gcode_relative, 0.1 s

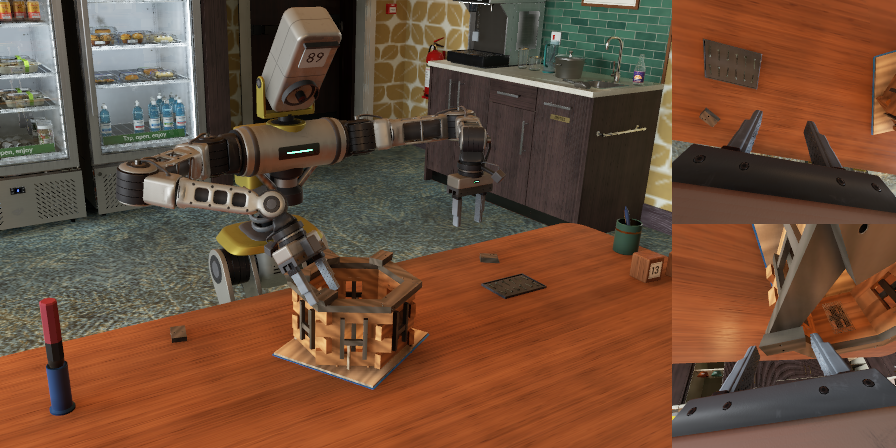R 521 -169 184, 53 28 -80, -46 89 0, 72. L 382 342 211, 1 1 -100, -3 -100 -1, 59. Base. Camera 1688 -857 827, -80 49 -34, 52 85 1

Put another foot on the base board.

T1 G91 G1 X-0.5 Y0.2 Z0.7
T2 G91 G1 X3.7 Y8.4 Z-8.1 A1.3 B-1.1 C2.1 S59.1
